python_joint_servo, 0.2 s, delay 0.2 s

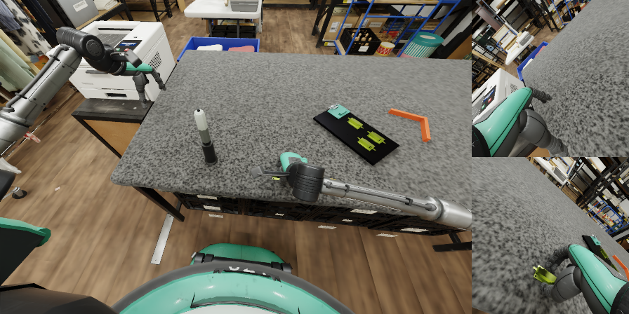R joints 56 51 -85 130 12 -82 87, 404 -110 19, 5 -1 -100, 100 -7 5, 31, tips 15 24 124, 24 69 126, 6 70 125, -9 40 66, -21 39 60. L joints 50 57 -30 92 60 -70 8, 595 348 162, 0 0 -100, -98 18 0, 95, tips 15 9 124, 23 -101 126, 6 -103 125, -10 -40 66, -21 -39 60. Torso joints 231. Base. Camera 136 8 509, 55 7 -83, 10 -99 -1
right.servo_j([0.971, 0.898, -1.476, 2.270, 0.208, -1.430, 1.519])
right.gripper.move(0.031)
right.move_thumb(0.015, 0.024, 0.124)
right.move_index(0.024, 0.069, 0.126)
right.move_middle(0.006, 0.070, 0.125)
right.move_ring(-0.009, 0.040, 0.066)
right.move_little(-0.021, 0.039, 0.060)
left.servo_j([0.871, 0.986, -0.520, 1.606, 1.048, -1.225, 0.141])
left.gripper.move(0.095)
left.move_thumb(0.015, 0.009, 0.124)
left.move_index(0.023, -0.101, 0.126)
left.move_middle(0.006, -0.103, 0.125)
left.move_ring(-0.010, -0.040, 0.066)
left.move_little(-0.021, -0.039, 0.060)
torso.move(0.231)
base.move(0.000, 0.000, 0.000)

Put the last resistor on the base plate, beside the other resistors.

right.servo_j([0.962, 0.908, -1.480, 2.272, 0.192, -1.407, 1.523])
right.gripper.move(0.011)
right.move_thumb(0.016, 0.038, 0.122)
right.move_index(0.023, 0.062, 0.125)
right.move_middle(0.006, 0.064, 0.124)
right.move_ring(-0.009, 0.040, 0.062)
right.move_little(-0.020, 0.040, 0.056)
left.servo_j([0.871, 0.987, -0.520, 1.607, 1.048, -1.225, 0.141])
left.move_thumb(0.015, 0.008, 0.124)
left.move_index(0.023, -0.102, 0.126)
left.move_middle(0.006, -0.102, 0.126)
left.move_little(-0.021, -0.039, 0.059)
